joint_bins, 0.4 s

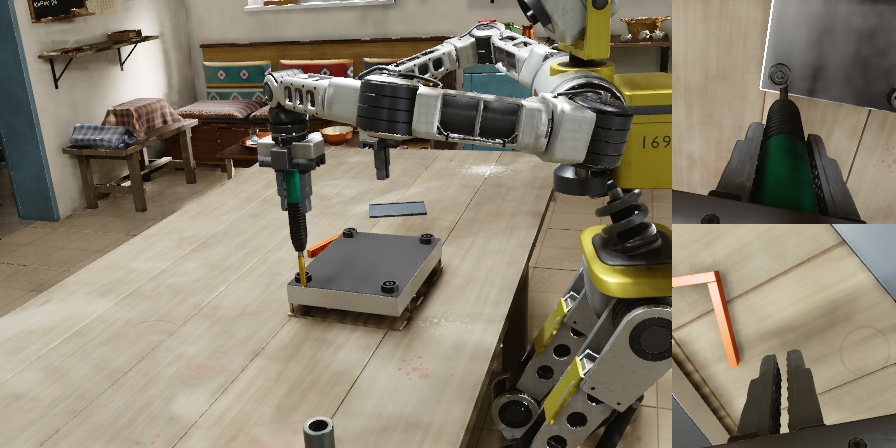R joints 112 65 -122 102 97 -78 -122, 430 -351 152, 0 0 -100, -42 -91 0, 7. L joints 103 16 -101 68 -76 88 -56, 535 79 227, 0 0 -100, -96 27 0, 31. Torso joints 385. Base. Camera 217 1303 647, 19 -92 -34, -98 -17 -7

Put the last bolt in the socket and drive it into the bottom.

128 128 128 128 128 128 128 20 128 128 128 128 128 128 128 0 128 128 128 128
